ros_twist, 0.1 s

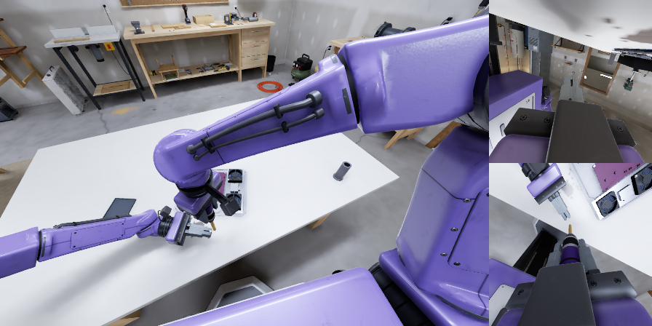R 325 34 261, 0 0 -100, 78 -63 0, 32. L 335 62 85, -32 -94 -14, 95 -32 -1, 2. Base. Camera 126 -17 659, 64 -15 -75, -22 -97 0

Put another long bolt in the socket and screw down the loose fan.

right_twist: {linear: {x: 0.000, y: 0.000, z: 0.000}, angular: {x: 0.00, y: 0.00, z: 0.00}}
right_gripper: {position: 0.000}
left_twist: {linear: {x: -0.019, y: -0.059, z: 0.010}, angular: {x: -0.26, y: 0.09, z: -0.08}}
left_gripper: {position: 0.004}
cmd_vel: {linear: {x: 0.000, y: 0.000}, angular: {z: 0.00}}
